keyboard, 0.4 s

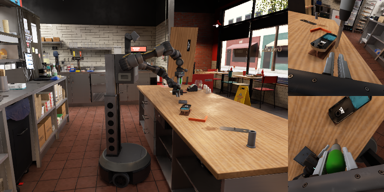R 353 262 1954, 2 100 -2, -66 0 -75, 35. L 354 397 2009, -8 23 -97, -100 0 8, 11. Base. Camera 1272, 0 19 98, 100 0 0

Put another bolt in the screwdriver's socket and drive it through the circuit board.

R> x35 L> r38
